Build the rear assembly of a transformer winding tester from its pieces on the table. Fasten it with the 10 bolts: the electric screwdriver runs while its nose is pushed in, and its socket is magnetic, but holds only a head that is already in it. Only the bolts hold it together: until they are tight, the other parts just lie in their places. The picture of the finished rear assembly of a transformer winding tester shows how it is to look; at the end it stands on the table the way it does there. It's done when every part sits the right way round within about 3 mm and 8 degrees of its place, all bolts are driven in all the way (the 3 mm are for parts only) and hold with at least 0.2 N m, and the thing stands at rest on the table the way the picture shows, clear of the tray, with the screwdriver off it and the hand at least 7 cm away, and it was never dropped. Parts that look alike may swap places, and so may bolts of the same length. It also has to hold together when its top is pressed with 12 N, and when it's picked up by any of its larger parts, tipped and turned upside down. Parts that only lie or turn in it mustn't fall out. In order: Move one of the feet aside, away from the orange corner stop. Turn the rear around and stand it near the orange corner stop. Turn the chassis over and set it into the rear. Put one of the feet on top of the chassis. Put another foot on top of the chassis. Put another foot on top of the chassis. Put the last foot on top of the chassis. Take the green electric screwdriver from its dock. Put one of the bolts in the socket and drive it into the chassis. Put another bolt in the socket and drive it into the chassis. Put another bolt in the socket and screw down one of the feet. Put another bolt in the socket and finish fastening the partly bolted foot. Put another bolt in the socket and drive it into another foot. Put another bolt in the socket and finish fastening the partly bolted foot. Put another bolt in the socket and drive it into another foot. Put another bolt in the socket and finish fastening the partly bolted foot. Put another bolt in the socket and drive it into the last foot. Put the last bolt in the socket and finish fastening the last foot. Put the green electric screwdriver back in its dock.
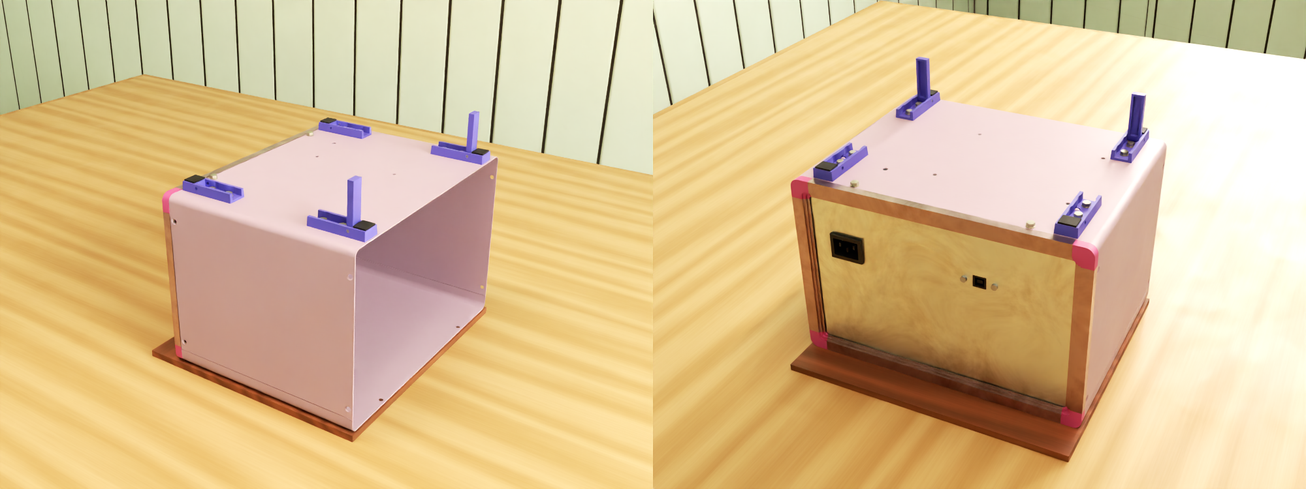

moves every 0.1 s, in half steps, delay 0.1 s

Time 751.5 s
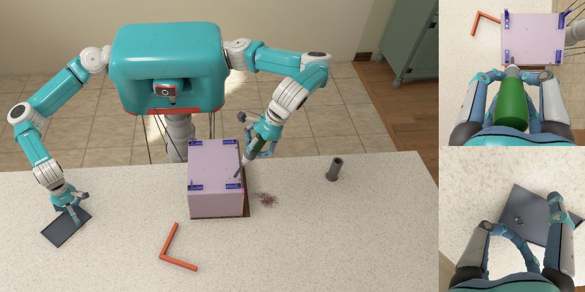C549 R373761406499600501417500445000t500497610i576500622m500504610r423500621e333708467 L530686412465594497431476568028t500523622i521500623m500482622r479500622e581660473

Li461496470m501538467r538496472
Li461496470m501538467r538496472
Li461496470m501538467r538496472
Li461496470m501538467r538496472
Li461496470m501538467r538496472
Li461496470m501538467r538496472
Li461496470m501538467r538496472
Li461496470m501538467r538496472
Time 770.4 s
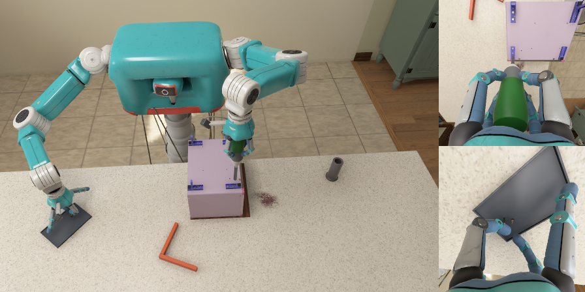C549 R371761403500600501412500547009t500488611i590500614m500511611r404500608e336713467 L518680406500600499427501568028t500523622i521500623m500482622r479500622e558650461

Ri504500497 Li460497470m501537469r538497472
Li460497470m501538468r538497472
Li460497470m501538468r538497472
Ri503500497 Li460497470m501537469r538497472
Ri503500497 Li460497470m501537469r538497472
Ri503500497 Li460497470m501537469r538497472
Ri502500498 Li460497470m501538468r538497472
Li460497470m501538468r538497472
Li460497470m501537469r538497472
Ri502500498 Li460497470m501537469r538497472
Ri504500496 Li460497470m501537469r538497472
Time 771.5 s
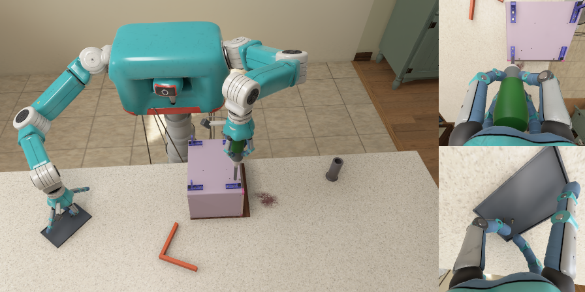C549 R371761403500600501412500547009t500488611i592500612m500511611r404500608e336713467 L518680406500600499427501568028t500523622i521500623m500482622r479500622e558650461

Li460497470m501538468r538497472
Li460497470m501538468r538497472
Li460497470m501537469r538497472
Li460497470m501537469r538497472
Li460497470m501537469r538497472
Li460497470m501538468r538497472
Li460497470m501538468r538497472
Li460497470m501537469r538497472
Li460497470m501537469r538497472
Li460497470m501537469r538497472
Li460497470m501538468r538497472
Li460497470m501538468r538497472
Li460497470m501537469r538497472
Li460497470m501537469r538497472
Li460497470m501537469r538497472
Li460497470m501538468r538497472
Li460497470m501538468r538497472
Li460497470m501537469r538497472
Li460497470m501537469r538497472
Li460497470m501537469r538497472
Li460497470m501538468r538497472
R500500500 Li460497470m501538468r538497472
R500508500499506499500 Li460497470m501537469r538497472
R501514499497508500500 Li460497470m501537469r538497472
R500518500499508501500 Li460497470m501537469r538497472
R500516500500508500500 Li460497470m501538468r538497472
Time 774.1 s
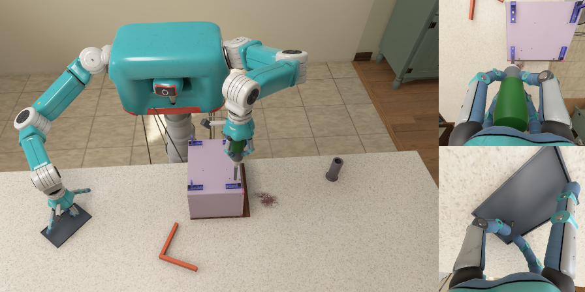C549 R371763403501600500413500550009t500488611i592500612m500511611r404500608e336714467 L518680406500600499427501568028t500523622i521500623m500482622r479500622e558650461

R499514501 Li460497470m501538468r538497472
R497510503 Li460497470m501537469r538497472
R499508504 Li460497470m501537469r538497472
R500504503e497498500 Li460497470m501537469r538497472
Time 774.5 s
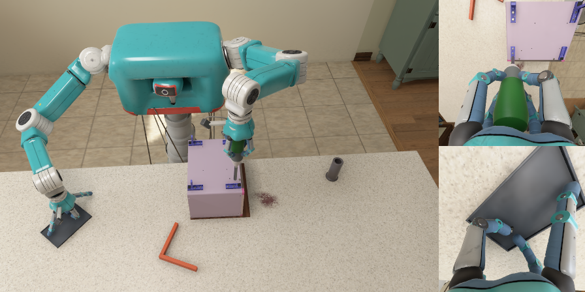C549 R371767403501600500415500553009t500488611i592500612m500511611r404500608e337716467 L518680406500600499427501568028t500523622i521500623m500482622r479500622e558650461

Li460497470m501538468r538497472
Li460497470m501538468r538497472
Li460497470m501537469r538497472
Li460497470m501537469r538497472
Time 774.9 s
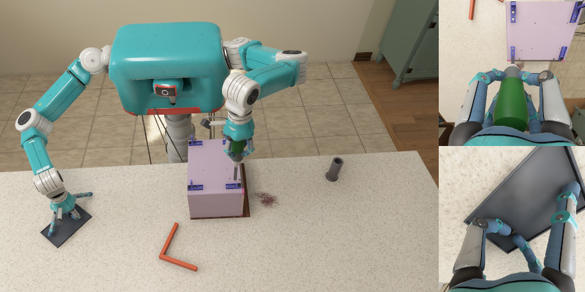C549 R371768403500600500415500553009t500488611i592500612m500511611r404500608e337716467 L518680406500600499427501568028t500523622i521500623m500482622r479500622e558650461

Li460497470m501537469r538497472
Li460497470m501538468r538497472
R500500503 Li460497470m501538468r538497472
R500502503t500504500m500496500 Li460497470m501537469r538497472
Rm500495500 Li460497470m502537469r538497472
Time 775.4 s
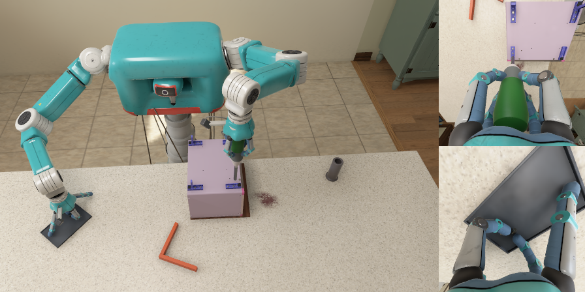C549 R371768403501600500415500553009t500488611i592500612m500511611r404500608e337716467 L518680406500600499427501568028t500523622i521500623m500482622r479500622e558650461

Rt500505500m500495500 Li460497470m501537469r538497472
Rt500505500m500495500 Li460497470m501538468r538497472
R499502501t500505500m500496500 Li460497470m501538468r538497472
R499504501t500501499m500498498 Li460497470m502537469r538497472
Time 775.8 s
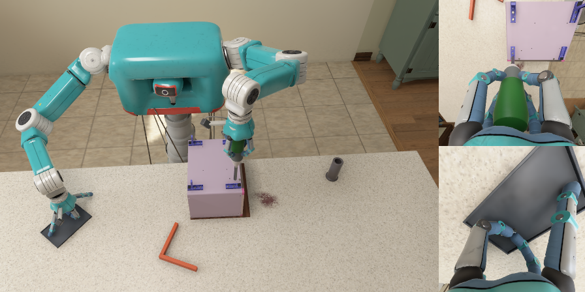C549 R371768403500600500415500553000t500494611i592500612m500506611r404500608e337716467 L518680406500600499427501568028t500523622i521500623m500482622r479500622e558650461

Rt500502497i502500498m500495495r503500503 Li460497470m502537469r538497472
Ri501500500r505500504 Li460497470m502537469r538497472
Ri499500501m500495497r505500504 Li460497470m502538468r538497472
R500502503r504500503 Li460497470m502538468r538497472
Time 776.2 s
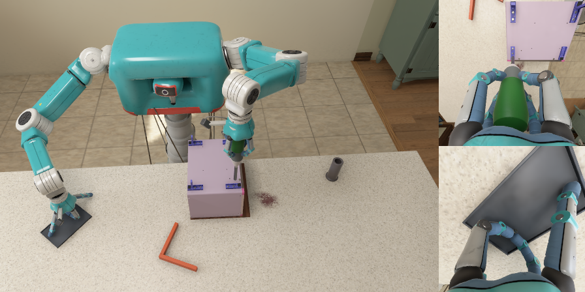C549 R371769403500600500415500553000t500494610i593500612m500506610r406500610e337716467 L518680406500600499427501568028t500523622i521500623m500482622r479500622e558650461

Rt500503499i497500503m500494497r505500504 Li460497470m502537469r538497472
Rt500504498i496500503m500493496r505500504e513526504 Li460497470m502537469r538497472
Ri495500504m500492495r505500504 Li460497470m502537469r538497472
Rt500505497i495500504m500491494r505500504 Li460497470m502538469r538497472
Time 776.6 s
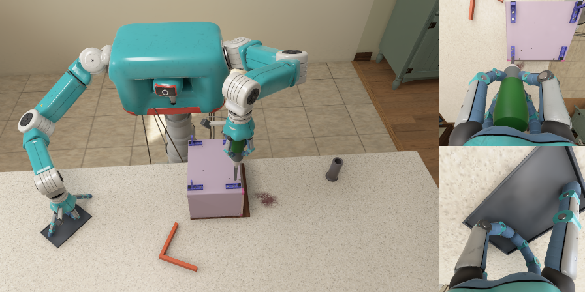C549 R371769403500600500415501553000t500494610i592500612m500506610r410500613e338718468 L518680406500600499427501568028t500523622i521500623m500482622r479500622e558650461

Rr506500504 Li460497470m502538469r538497472
Ri493500505r505500504 Li460497470m502538469r538497472
Rt500505496 Li460497470m502538468r538497472
Rr505500504 Li460497470m502538468r538497472
Ri494500504 Li460497470m502538468r538497472
Li460497470m502538468r538497472
Li460497470m502538468r538497472
Li460497470m502538468r538497472
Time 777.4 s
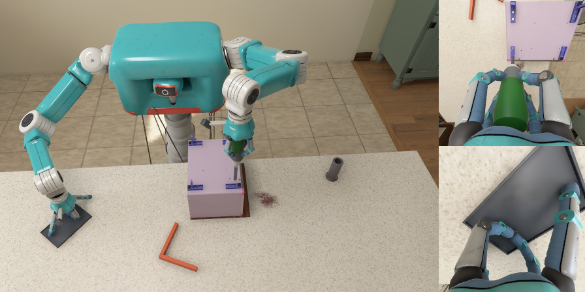C549 R371768403501600500415500553000t500494610i591500613m500506611r411500615e338719468 L518680406500600499427501568028t500523622i521500623m500482622r479500622e558650461

Li460497470m502538468r538497472
Li460497470m502538468r538497472
Li460497470m502538468r538497472
Li460497470m502538468r538497472
Li460497470m502538468r538497472
Li460497470m502538468r538497472
R500494503500498497500 Li460497470m502538468r538497472
R500472503500490494500 Li460497470m502538468r538497472
R501450501500478492500 Li460497470m502538468r538497472
R507436502497466486500i494500504 Li460497470m502538468r538497472
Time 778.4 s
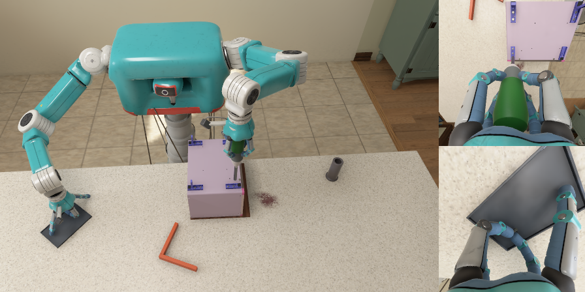C549 R371765403503600500412503548000t500494610i587500616m500505611r416500618e337718468 L518680405500600499427501568028t500523622i521500623m500482622r479500622e558650461

R514436503497456480500i494500503 Li460497470m502538468r538497472
R521442502496452479500i494500503 Li460497470m502538468r538497472
R528448503495452480500i495500503 Li460497470m502538468r538497472
R537456506492454480500i495500503 Li460497470m502538468r538497472
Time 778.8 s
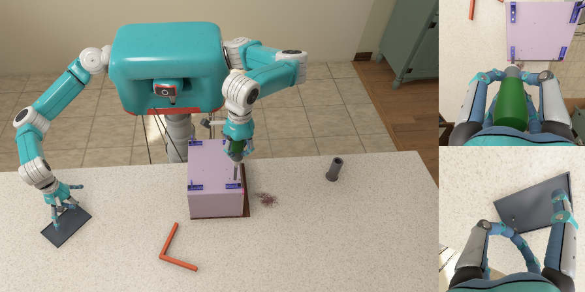C549 R375753403517599501403516518000t500494610i580500620m500505611r417500619e335714467 L518679406500600499427501568028t500523622i521500623m500482622r479500622e558650461

R542464506490454479500 Li460497470m502538468r538497472
R547470505489454477500i498500501 Li460497470m502538468r538497472
R548474506488454479500 L496486504499502504500i460497470m502538468r538497472e501490504
R551478506485456479500 L484464510496504510500i460497470m502538468r538497472e501476513
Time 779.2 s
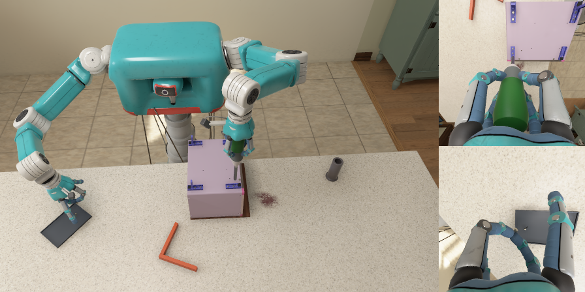C549 R385746404532595502407532482000t500494610i577500622m500505611r417500619e336713466 L518679406500600499427501568028t500523622i521500623m500482622r479500622e558650461

R554482507483458477500 L463454519493506518500i460497470m502538468r538497472
R556486509482458478500 L436464534488510525500i460497470m502538468r538497472
R558490508479458478500 L420486544488510528500i460497470m502538468r538497472e524502513
R559494507478458477500 L416512548488510528500i460497470m502538468r538497472
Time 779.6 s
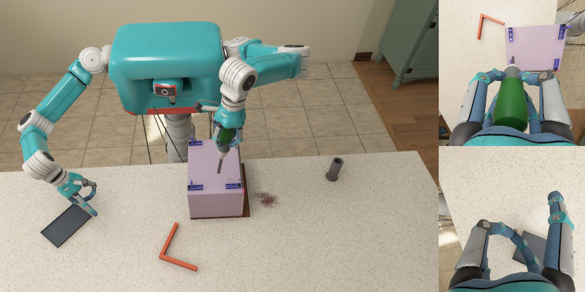C549 R397742405545589503424541450000t500494610i577500622m500505611r417500619e339716465 L507673410485599492431495572028t500523622i521500623m500482622r479500622e560647463

R558494508478460477500 L414534544488508525500i460497470m502538468r538497472
R558494505475460477500 L416548537490508521500i460497470m502538468r538497472
R557494504472462477500 L420554533490508521500i460497470m502538468r538497472
R554498504471462478500 L423556530490508521500i460497470m502538469r538497472
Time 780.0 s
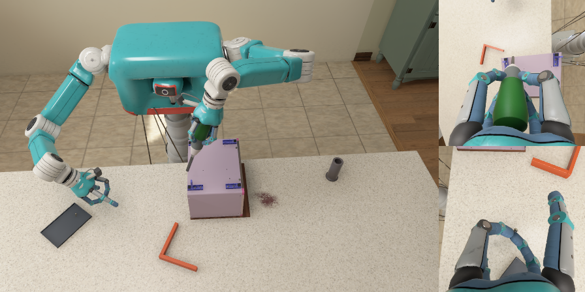C549 R411741406559580504451540423000t500494610i577500622m500505611r417500619e344720464 L489682418468594486437490577028t500523622i521500623m500482622r479500622e564651463

R549498505471464478500 L427560526488506520500i460497470m502538469r538497472
R548498504469466477500 L428566514488506520500i460497470m502538469r538497472
R544498502468468478500 L429568507490506521500i460497470m502538469r538497472
R538498502468470478500 L435568505488506520500i460497470m502538469r538497472
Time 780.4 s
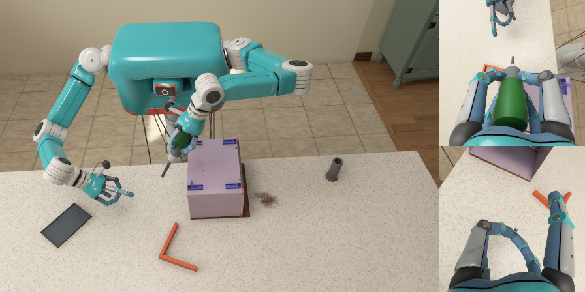C549 R422741407571570504479526406000t500494610i577500622m500505611r417500619e348726464 L472696422454586481443487581027t500523622i521500623m500482622r479500622e563659460

R531496506471472481500 L445562498488506520500i460497470m502538469r538497472
R523496506473478484500 L454550487488506517500i460497470m502538469r538497472
R517496503479484487500 L461534480491504514500i460497470m502538469r538497472
R511494503485488490500 L468510478i460497470m502538469r538497472
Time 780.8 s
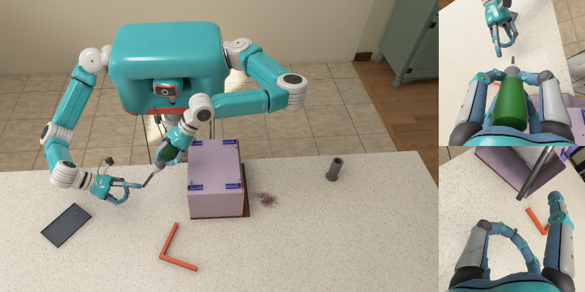C549 R428741407579561504500507400000t500494610i577500622m500505611r417500619e352730466 L460709420442578476448487584027t500523622i521500623m500482622r479500622e560669455

R506494503487492493500 L478494483i460497470m502538469r538497472
Li460497470m502538469r538497472
R500496503499498499500 L497494500i460497470m502538469r538497472
Lt500476487i460497470m502538469r538497472
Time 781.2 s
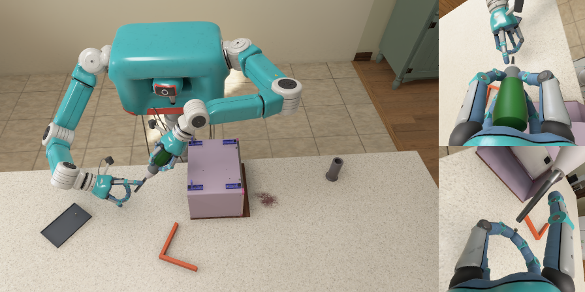C549 R429740407581558504505500400000t500494610i577500622m500505611r417500619e353732466 L456709416440577476448487585027t500523622i521500623m500482622r479500622e556672453

Li460497470m502538469r538497472
Li460497470m502538469r538497472
Rm500491493 Li460497470m502538469r538497472
Li460497470m502538469r538497472
Li460497470m502538469r538497472
Li460497470m502538469r538497472
Li460497470m502538469r538497472
Li460497470m502538469r538497472
Li460497470m502538469r538497472
Li460497470m502538469r538497472
Li460497470m502538469r538497472
Li460497470m502538469r538497472
Li460497470m502538469r538497472
Li460497470m502538469r538497472
Li460497470m502538469r538497472
Li460497470m502538469r538497472
Li460497470m502538469r538497472
Li460497470m502538469r538497472
Li460497470m502538469r538497472
Li460497470m502538469r538497472
Li460497470m502538469r538497472
Li460497470m502538469r538497472
Li460497470m502538469r538497472
Li460497470m502538469r538497472
Li460497470m502538469r538497472
Li460497470m502538469r538497472
Li460497470m502538469r538497472
Li460497470m502538469r538497472
Li460497470m502538469r538497472
Li460497470m502538469r538497472
Li460497470m502538469r538497472
Li460497470m502538469r538497472
Li460497470m502538469r538497472
Li460497470m502538468r538497472
Li460497470m502538468r538497472
Li460497470m502538469r538497472
Li460497470m502538469r538497472
R503500503 Li460497470m502538469r538497472
R507504502 Li460497470m502538469r538497472
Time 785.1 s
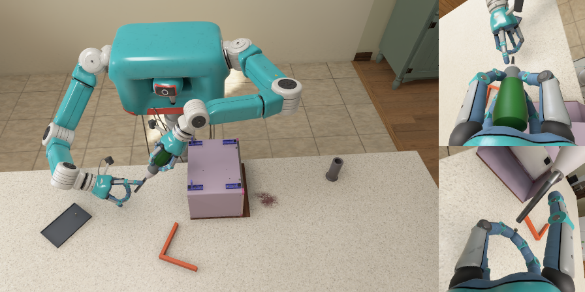C549 R429740407581558505506500400000t500494610i577500622m500505611r417500619e353732466 L456709416440577476448487585027t500523622i521500623m500482622r479500622e556672453

R510506502501500501500 Li460497470m502538469r538497472
R511506500501498501500 Li460497470m502538469r538497472
R511502500 Li460497470m502538469r538497472
R508494503 Li460497470m502538469r538497472
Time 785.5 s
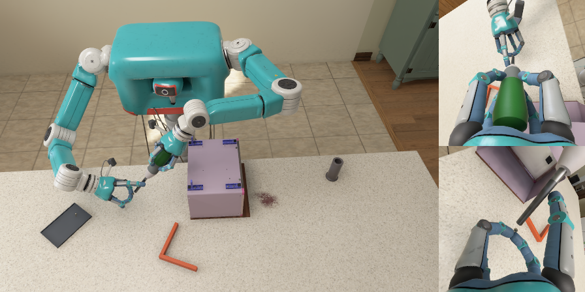C549 R431742407581558506506501400000t500494610i577500622m500505611r417500619e354732466 L456709416440577476448487585027t500523622i521500623m500482622r479500622e556672453

R506490503 Li460497470m502538469r538497472
R503490503 Li460497470m502538469r538497472
R503492503 Li460497470m502538469r538497472
R501494504 Li460497470m502538469r538497472
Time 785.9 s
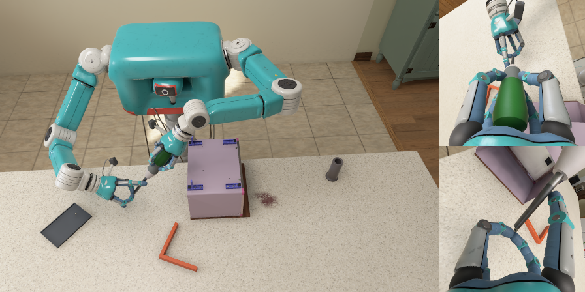C549 R432741408581558506506501400000t500494610i577500622m500505611r417500619e355732465 L456709416440577476448487585027t500523622i521500623m500482622r479500622e556672453

R500494506 Li460497470m502538469r538497472
Li460497470m502538469r538497472
R500496506 Li460497470m502538469r538497472
Li460497470m502538469r538496472
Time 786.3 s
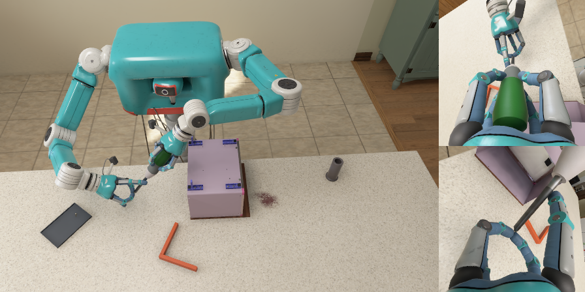C549 R433741408581558506506501400000t500494610i577500622m500505611r417500619e355732465 L456709416440577476448487585027t500523622i521500623m500482622r479500622e556672453

R500496506 Li460497470m502538469r538496472
R500496506 Li460497470m502538469r538496472
R501494504 Li460497470m502538468r538496472
R501492501 Li460497470m502538468r538496472
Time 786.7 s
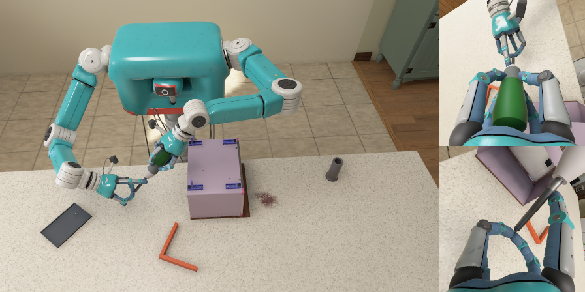C549 R433741409581559506506501400000t500494610i577500622m500505611r417500619e355732466 L456709416440577476448487585027t500523622i521500623m500482622r479500622e556672453

R503490500 Li460497470m502538469r538496472
Li460497470m502538469r538496472
R506494500504492501500 Li460497470m502538469r538496472
R506494500514482506500 Li460497470m502538468r538496472
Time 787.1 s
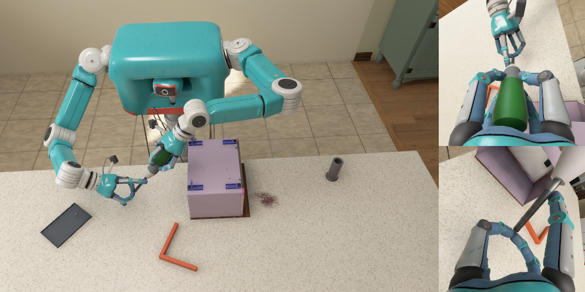C549 R433740409581559507507502400000t500494610i577500622m500505611r417500619e355732465 L456709416440577476448487585027t500523622i521500623m500482622r479500622e556672453

R503494500508488503500 Li460497470m502538469r538496472
R500496503493510498500 Li460497470m502538469r538496472
R498498507482524493500 Li460497470m502538469r538496472
R498498507478528491500 Li460497470m502538469r538496472
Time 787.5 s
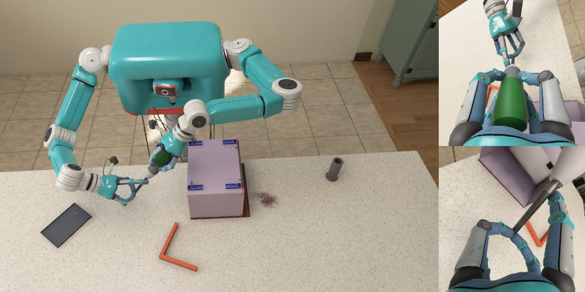C549 R433740408580559508508502400000t500494610i577500622m500506611r417500619e356730463 L456709416440577476448487585027t500523622i521500623m500482622r479500622e556672453

R499498504483522494500 Li460497469m502538468r538496472
R499500501 Li460497470m502538469r538496472
R497500500 Li460497470m502538469r538496472
Li460497470m502538469r538496472
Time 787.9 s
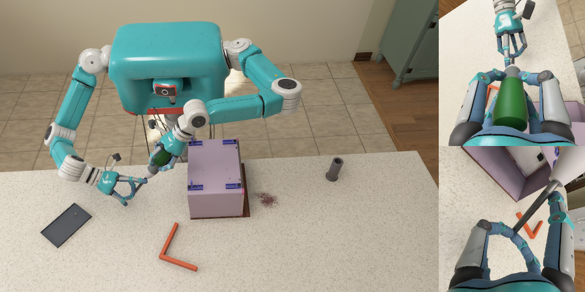C549 R433740408583556492496493400000t500494610i577500622m500506611r417500619e352735470 L456709416440577476448487585027t500523622i521500623m500482622r479500622e556672453

R499500501 Li460497469m502538468r538496472
Li460497469m502538468r538496472
Li460497470m502538469r538496472
Rt500505496 Li460497470m502538469r538496472
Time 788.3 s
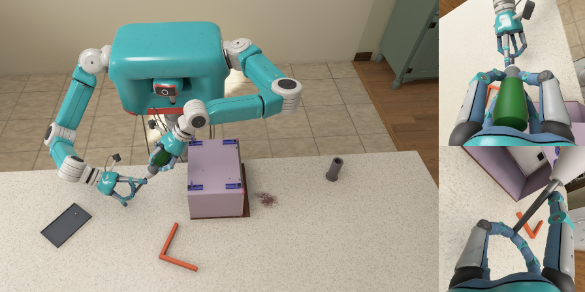C549 R433740408582556492496493400000t500494611i577500622m500505611r417500619e352735470 L456709416440577476448487585027t500523622i521500623m500482622r479500622e556672453

Li460497469m502538468r538496472
R501494504 Li460497469m502538468r538496472
R501492504 Li460497469m502538468r538496472
R501492504 Li460497469m502538468r538496472
R503494503499500499500t500504497m500493494 Li460497469m502538468r538496472
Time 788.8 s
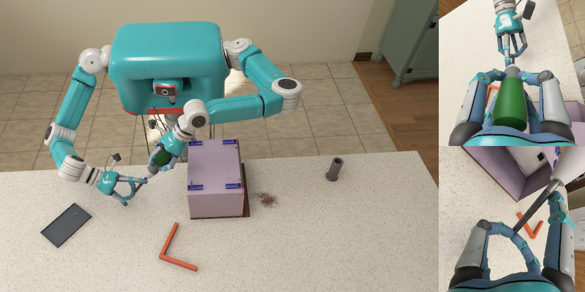C549 R433740408582556492496493400000t500494611i577500622m500505611r417500619e352735470 L456709416440577476448487585027t500523622i521500623m500482622r479500622e556672453

Rt500501499m500497498 Li460497469m502538468r538496472
Rt500499500m500501500r499500500 Li460497469m502538468r538496472
Rt500498500m500502500 Li460497469m502538468r538496472
Rt500496500m500504500 Li460497469m502538468r538496472
